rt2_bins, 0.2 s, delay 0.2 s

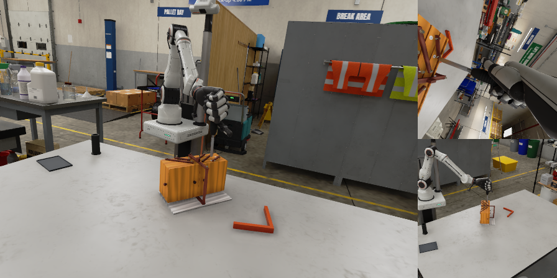R 499 583 313, 89 33 -31, -33 94 5, 0, tips 92 136 113, 31 50 90, 8 51 79, -17 52 71, -42 62 70. Base. Camera 1173 1024 503, -81 -51 -30, -56 82 10

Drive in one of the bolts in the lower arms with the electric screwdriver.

0 128 128 125 128 128 128 254 128 128 128 128 128 128 128 128 128 128 128 128 128 128 128 128 128 128
